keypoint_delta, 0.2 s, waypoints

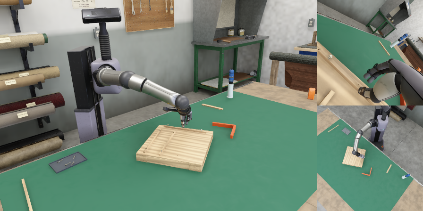R 111 581 1194, -4 99 11, 41 -8 91, 19, tips 13 24 104, 20 55 106, 5 55 105, -8 34 55. Base. Camera 654, -2 37 93, 100 4 0

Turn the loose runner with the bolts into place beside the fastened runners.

R500503499497501497502500505t500500500i500500500m500500500r500500500 B500500500
